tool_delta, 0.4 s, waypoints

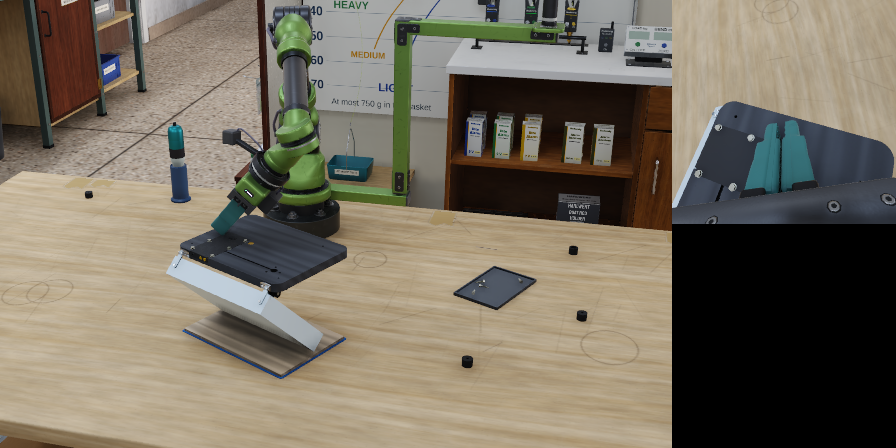R -203 651 1495, -62 76 16, 25 0 97, 6. Camera 840, 0 40 92, 100 1 0

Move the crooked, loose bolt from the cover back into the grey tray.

R502500499500500500494
